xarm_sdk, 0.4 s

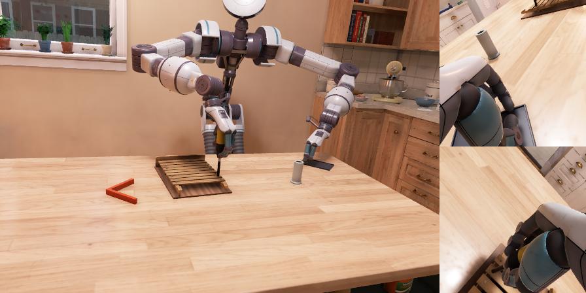R 839 -306 139, -10 -9 -99, 94 33 -13, 21, tips 22 39 153, 33 79 154, 9 81 154. L 642 207 15, -3 -21 -98, -75 65 -11, 0, tips 24 -44 133, 27 -73 136, 9 -54 92. Base. Camera 2050 -702 539, -91 30 -29, 29 96 8
right.set_servo_cartesian([839.3, -306.2, 139.2, -172.8, 2.8, 109.7])
right.set_gripper_position(147)
right.move_thumb(21.9, 39.1, 152.5)
right.move_index(33.5, 78.9, 154.1)
right.move_middle(8.7, 81.3, 153.9)
left.set_servo_cartesian([642.2, 206.9, 15.2, -173.6, -10.2, -132.1])
left.set_gripper_position(0)
left.move_thumb(24.2, -43.7, 133.3)
left.move_index(26.8, -73.4, 135.7)
left.move_middle(8.9, -54.1, 92.4)
base.move(0.0, 0.0, 0.0)

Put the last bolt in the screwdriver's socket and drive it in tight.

right.set_servo_cartesian([839.4, -306.0, 140.0, -173.0, 2.8, 109.7])
right.set_gripper_position(42)
right.move_thumb(24.0, 62.1, 144.5)
right.move_index(31.6, 70.7, 151.2)
right.move_middle(8.8, 68.1, 148.7)
left.set_servo_cartesian([641.3, 205.3, 13.7, -173.9, -9.8, -132.1])
left.move_thumb(24.2, -43.7, 133.6)
left.move_index(26.8, -73.5, 135.7)
left.move_middle(8.9, -54.2, 92.0)
